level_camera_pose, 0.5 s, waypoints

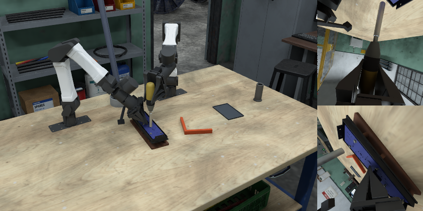R -55 795 1298, 71 70 2, -69 70 19, 0. L -37 638 1219, -53 38 -76, 82 1 -57, 36. Camera 853, 0 48 88, 100 0 0
R486699574571570502431570519000 L491660555447538424582501443036

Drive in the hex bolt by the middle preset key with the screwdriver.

R486698574571570502431570518000 L490658555447538424582500443026
